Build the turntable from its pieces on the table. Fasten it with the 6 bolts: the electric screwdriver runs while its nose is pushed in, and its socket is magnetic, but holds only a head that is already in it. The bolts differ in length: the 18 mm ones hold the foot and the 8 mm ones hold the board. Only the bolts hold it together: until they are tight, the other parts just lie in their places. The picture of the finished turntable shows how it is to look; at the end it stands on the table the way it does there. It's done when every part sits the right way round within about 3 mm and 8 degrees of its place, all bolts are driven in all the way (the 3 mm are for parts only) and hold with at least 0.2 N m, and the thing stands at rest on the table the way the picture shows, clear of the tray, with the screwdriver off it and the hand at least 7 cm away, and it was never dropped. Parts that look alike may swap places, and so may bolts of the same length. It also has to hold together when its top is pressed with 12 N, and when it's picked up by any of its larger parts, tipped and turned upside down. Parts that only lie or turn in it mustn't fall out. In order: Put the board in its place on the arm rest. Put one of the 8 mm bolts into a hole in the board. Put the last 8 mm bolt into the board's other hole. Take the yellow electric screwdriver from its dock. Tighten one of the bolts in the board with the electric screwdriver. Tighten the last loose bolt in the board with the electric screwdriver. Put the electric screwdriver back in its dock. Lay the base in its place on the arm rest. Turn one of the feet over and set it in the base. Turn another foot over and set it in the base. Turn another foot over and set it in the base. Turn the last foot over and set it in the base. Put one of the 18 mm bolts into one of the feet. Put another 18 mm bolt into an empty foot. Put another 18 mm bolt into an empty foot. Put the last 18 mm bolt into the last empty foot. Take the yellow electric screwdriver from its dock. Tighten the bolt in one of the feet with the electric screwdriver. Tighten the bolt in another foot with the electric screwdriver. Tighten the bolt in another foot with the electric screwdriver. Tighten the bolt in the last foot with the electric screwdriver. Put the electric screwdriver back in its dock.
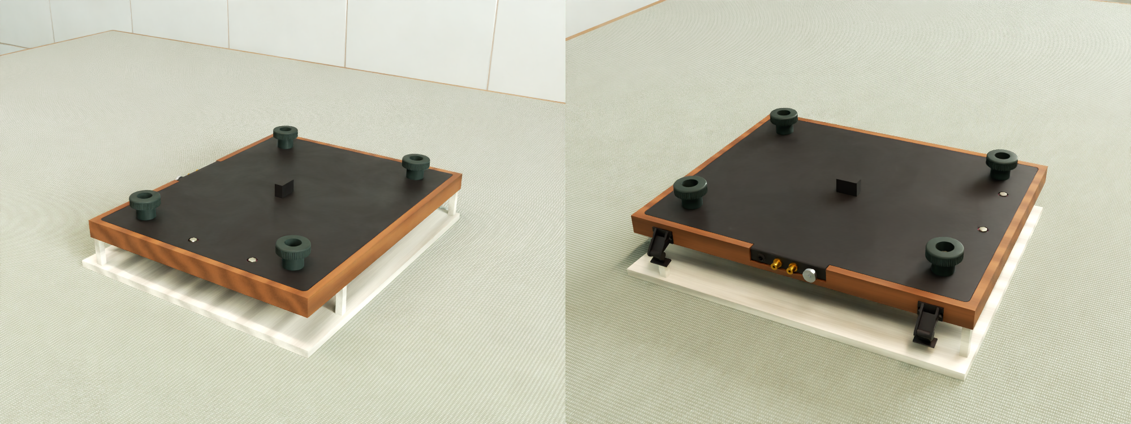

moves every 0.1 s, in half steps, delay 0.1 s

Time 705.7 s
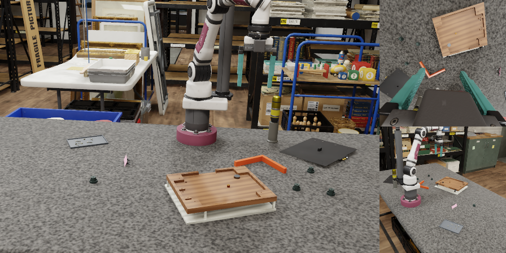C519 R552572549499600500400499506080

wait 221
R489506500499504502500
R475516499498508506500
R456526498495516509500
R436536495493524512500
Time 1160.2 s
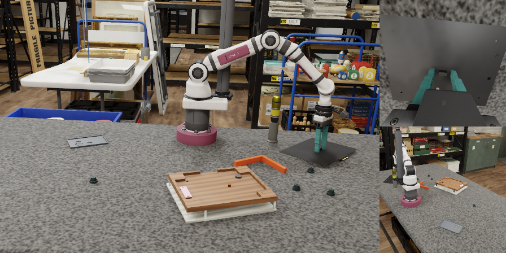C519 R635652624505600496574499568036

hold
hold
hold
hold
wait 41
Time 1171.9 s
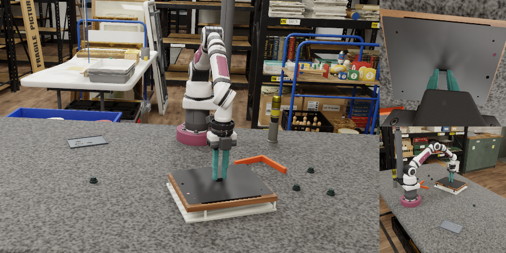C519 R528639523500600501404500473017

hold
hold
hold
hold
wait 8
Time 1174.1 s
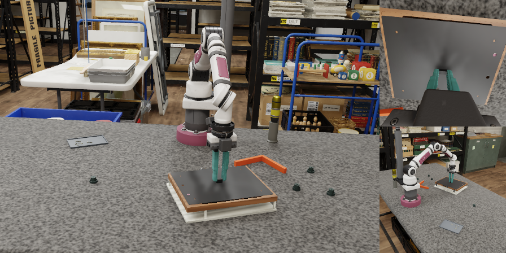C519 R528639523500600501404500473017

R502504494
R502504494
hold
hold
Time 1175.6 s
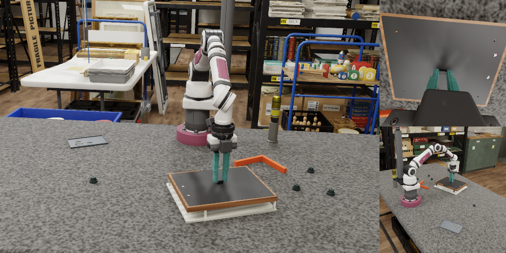C519 R528639522501600502404501473017

hold
R501502503
hold
R500502500
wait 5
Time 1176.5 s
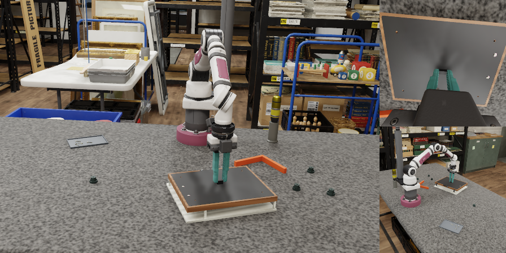C519 R528639522501600502404501473017

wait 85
R499502502
hold
hold
hold
hold
hold
hold
hold
hold
hold
hold
hold
hold
hold
hold
hold
hold
hold
hold
hold
hold
hold
hold
hold
hold
hold
hold
hold
hold
hold
hold
hold
hold
hold
hold
hold
hold
hold
hold
hold
hold
hold
hold
hold
hold
hold
hold
hold
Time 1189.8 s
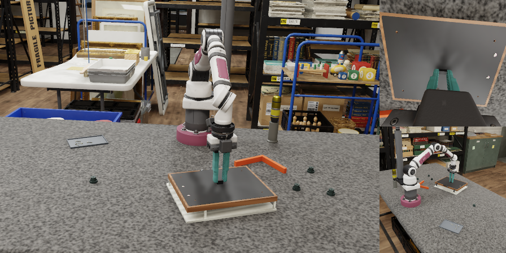C519 R528639522501600501404501473017

hold
hold
hold
hold
hold
hold
hold
hold
R499502502
R499502504
hold
hold
R499502502
hold
R500502500
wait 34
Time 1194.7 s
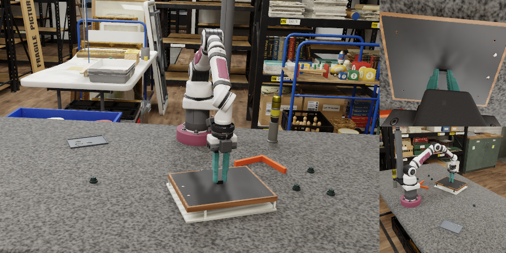C519 R528640522501600502404501473017

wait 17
R500502500500500500514
R500502500500500500513
hold
hold
hold
R500500500
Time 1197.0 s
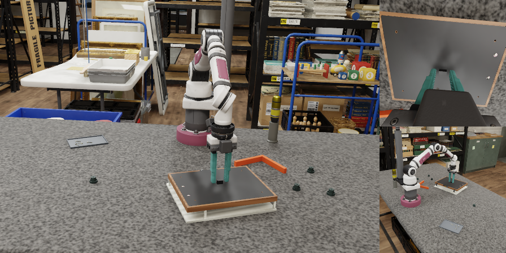C519 R528640522500600502404501473030

R500494500
R499478502
R501466503
R500464500
R500470500
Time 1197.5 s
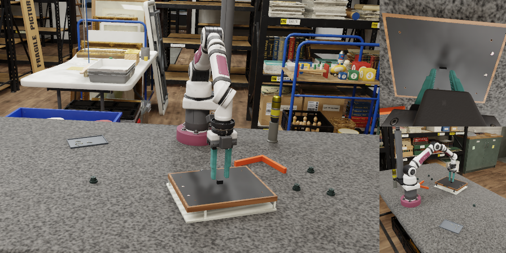C519 R528636522501600501404501473030

R500482500
R500494500
hold
hold
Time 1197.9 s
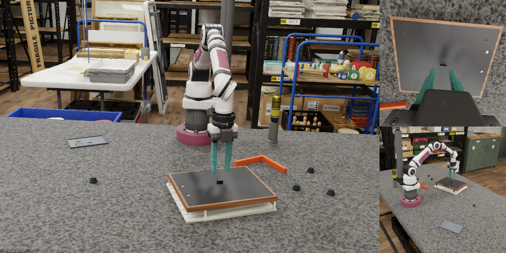C519 R528632522500600501404501473030

hold
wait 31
R512500502497504503500
R526502505493512506508
R539502510489518511500
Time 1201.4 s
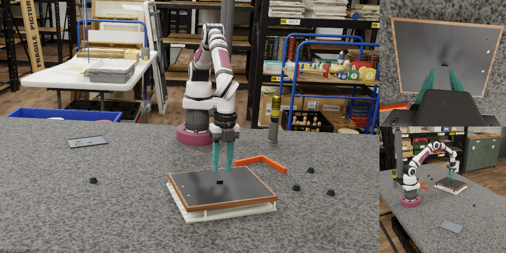C519 R530632523499600500403499476030

R549500512487522512500
R554498516485524511500
R553498518482524513500
R554500516483522511500
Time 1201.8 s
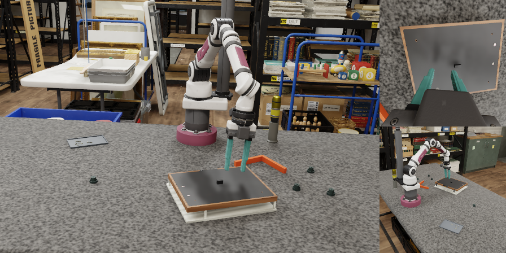C519 R540631526489599490401489493038

R554500516484522509500
R552500515484522509500
R549500512484520509500
R549502512482522508500
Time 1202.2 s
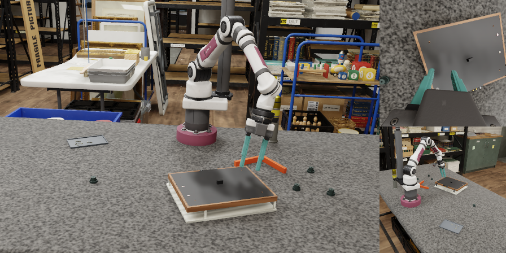C519 R551631529480596480402482511038

R553504514480522507500
R558504516478522507500
R561502519474524505500
R561506519474526507500
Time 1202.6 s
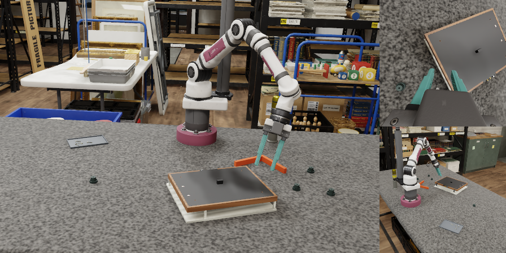C519 R563631532470590469407480530038

R560508516474524507500
R562508517473522505500
R564508518471522504500
R564510518471522504500
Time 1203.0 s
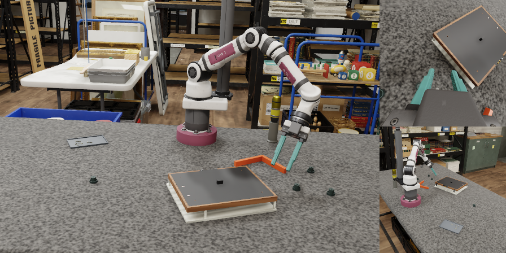C519 R576632537460581458415484550038

R564512518471520502500
R562516517471518502500
R557522513470518501500
R538530508477512500500
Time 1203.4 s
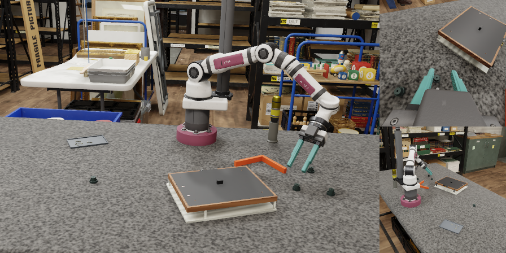C519 R590635541450570448425495566038

R513536499489504500500
R500528496
R499512497498500499500
hold
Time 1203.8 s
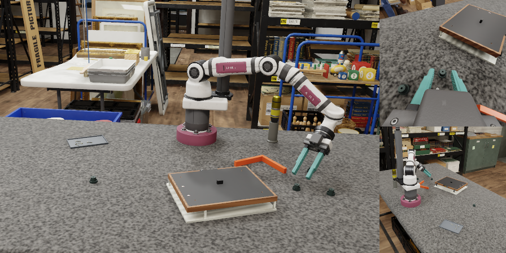C519 R592640542448565445428501569038

hold
hold
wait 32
R497506497
R492520493
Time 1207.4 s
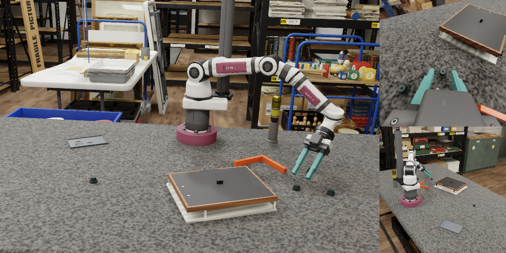C519 R593640542448565445428501569038

R488528491
R490526492
R492522493
R494518493
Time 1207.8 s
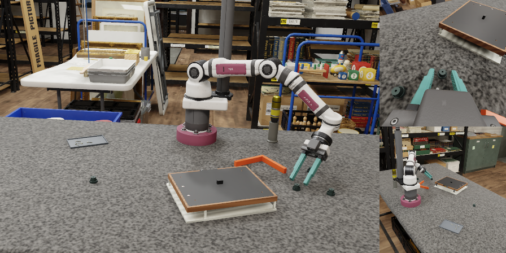C519 R591645540448565445428501569038

R496514494
R498510495
R498508495
R499504497
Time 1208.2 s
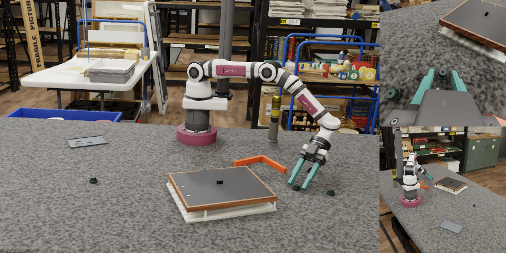C519 R590649539448565445428501569038

hold
R502500501500500500495
hold
R500500500500500500495
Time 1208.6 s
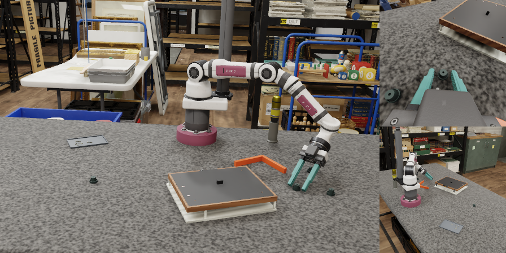C519 R590649538448565445428501569037

R500500500500500500495
hold
R500500500500500500495
hold
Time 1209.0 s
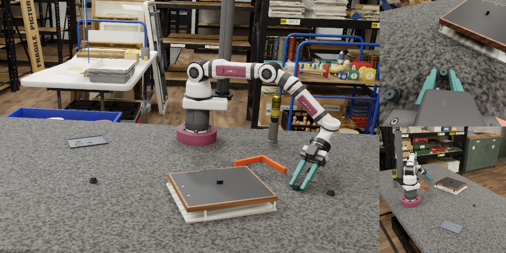C519 R590649538448565445428501569028

R500498500500500500495
hold
R500500500500500500495
hold
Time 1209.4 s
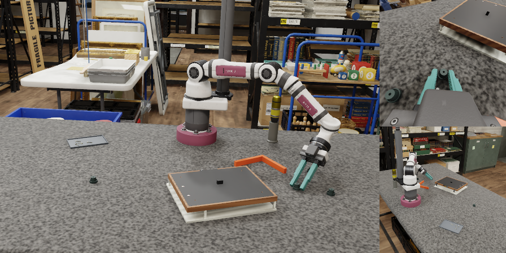C519 R590649538448565445428501569025

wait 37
R500496500
R497478501502500501500
R493460502504502500500
R481454506514508497500
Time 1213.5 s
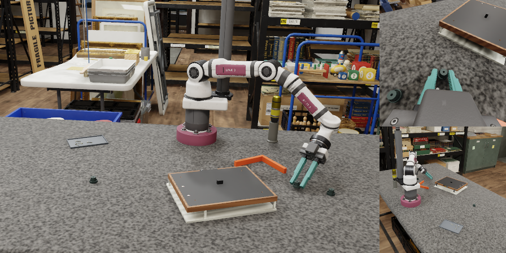C519 R589646538448566445428500569025

R469456509524514494500
R458466510528518494500
R453476510530520494500
R451480511532522495500
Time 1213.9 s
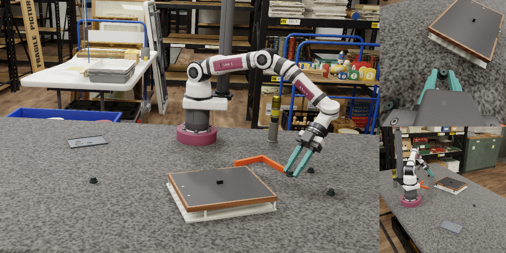C519 R582638540447576462434491575025

R450480513532522495500
R448480512532520495500
R449480511532520495500
R448480512531522491500
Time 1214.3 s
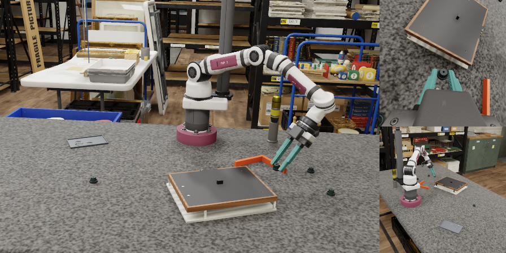C519 R571634542446584489446476580025

R448482514528522487500
R448484514527522487500
R448486512525522484500
R448490512524522481500
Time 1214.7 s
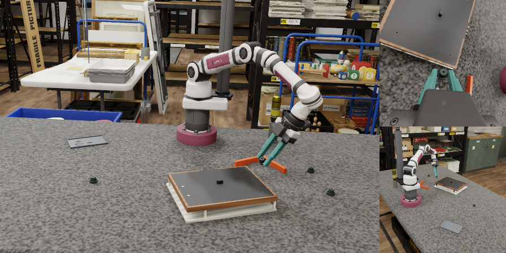C519 R559631545455588515456464582025

R451490511522520481500
R456492509518518481500
R458494510516518480500
R454494508515520478500
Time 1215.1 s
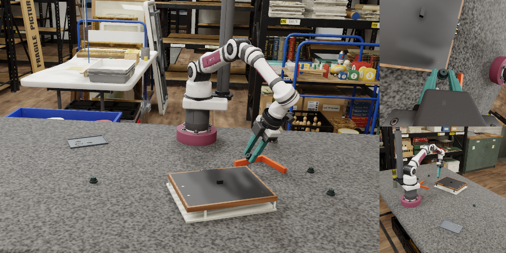C519 R548629548472590534462457582025

R450496509515520478500
R445498509512522475500
R444498511510524474500
R446500512506524472500
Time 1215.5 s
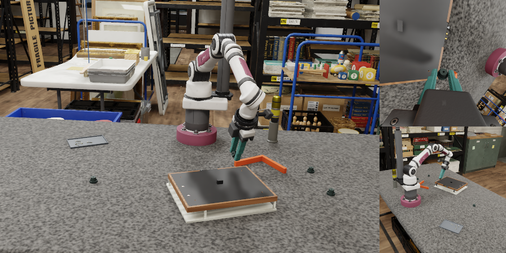C519 R537629551496589545467456583025

R447502510504522474500
R447504510501522475500
R447506510499524474500
R450506509497524473500
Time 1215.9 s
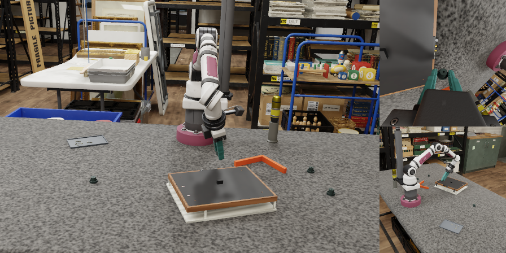C519 R526630553522586546473460588025

R450508509495524474500
R447510510494524476500
R447512510491526477500
R448514508489526479500
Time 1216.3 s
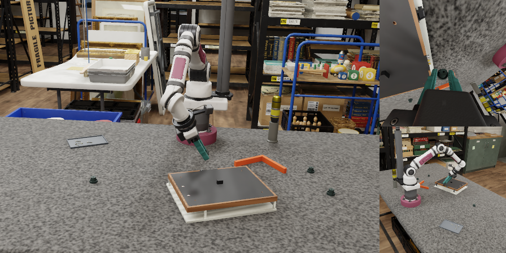C519 R515633556547581536483468593025

R446514507488526481500
R445516509485528484500
R450518509482528485500
R452520508482526487500
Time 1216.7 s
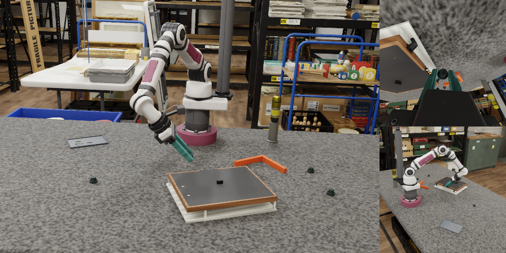C519 R504636558565575516500480598025

R452522508482526487500
R452522508482528487500
R452522508482528485500
R452524508483526483500
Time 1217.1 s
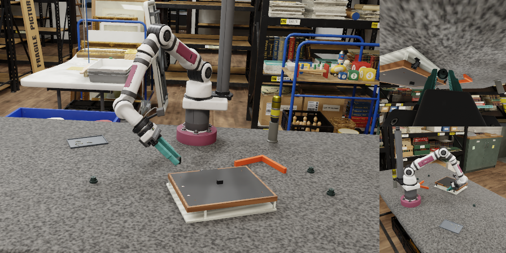C519 R494641559574567491518493598025

R457528507484522485500
R474536505491514490500
R490542503497506497500
R497534501
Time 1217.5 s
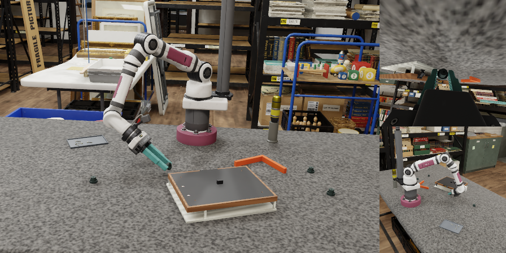C519 R487648560578558476531499595025

R499522502499502502500
hold
R500502500
R500502500
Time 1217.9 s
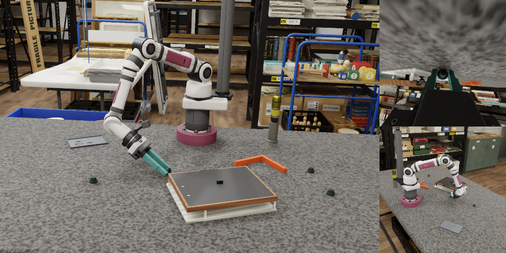C519 R487652561578558474532499595025

hold
hold
R500502500500500500515
R500502500500500500511
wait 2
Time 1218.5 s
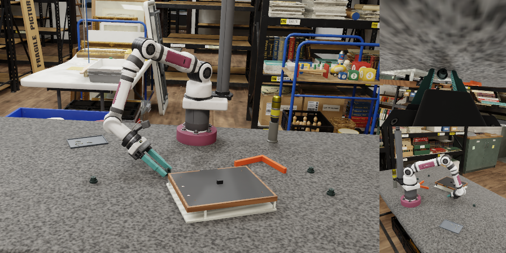C519 R487653561578557474532499595038

R500500500502500505500
R500500500506500517500
R499500502509500527500
R499500502511500532500
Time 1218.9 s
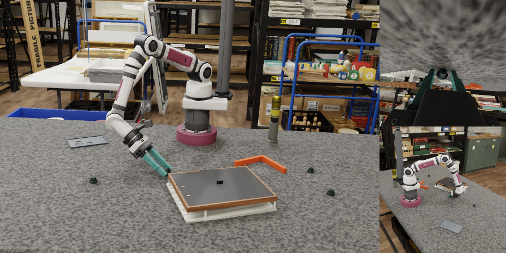C519 R487653561572565476532500595036

R500500500513498533500
R502502501512498535500
R501502503512500535500
R499500502512500535500
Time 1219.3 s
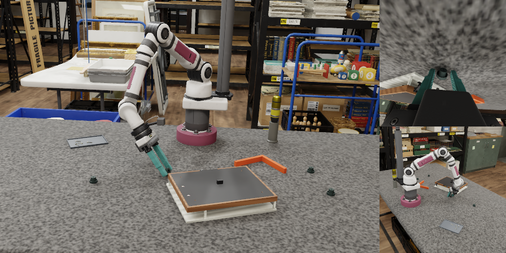C519 R486653561553583483532500595036

R499500502512500535500
R499500502512500535500
R500500500513500533500
R500502500512500530500
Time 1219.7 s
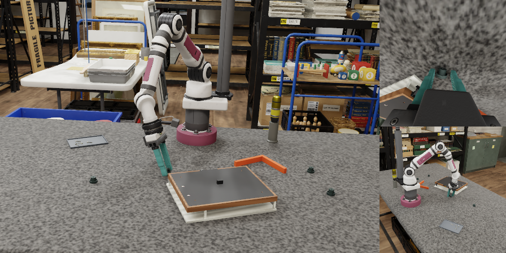C519 R485652561530595490532500595036

R497502501510500530500
R497500501509500527500
R500498500510500525500
R499500502510500525500
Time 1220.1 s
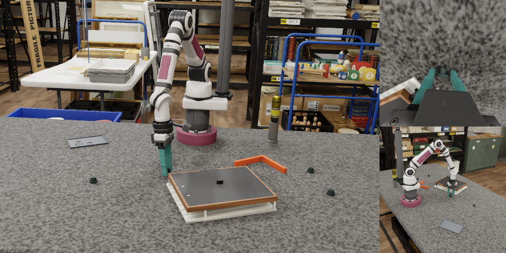C519 R485652561509600497532500595036

R499500502509500527500
R499500502509500527500
R497500501510500530500
R497500501511500532500
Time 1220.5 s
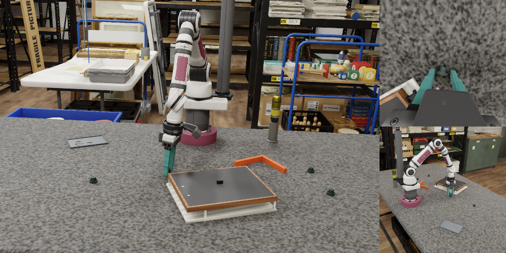C519 R485651562489599504532500595036

R499500502511500534500
R499500502511500534500
R498498499512500535500
R497498501512500535500
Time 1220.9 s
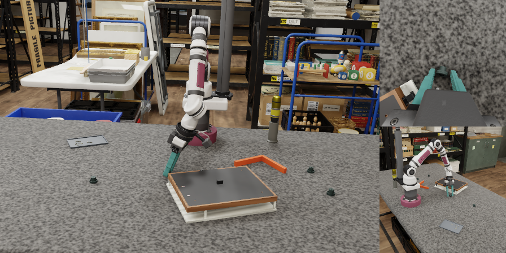C519 R484651562465593512532500595036

R499500502511500534500
R500500500508500529500
R500498500507500522500
hold
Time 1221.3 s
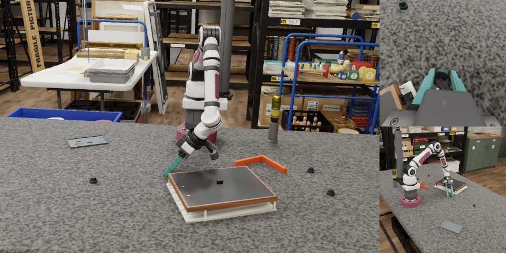C519 R484650562445581518532501595036

hold
hold
R500500500500500500495
hold
hold
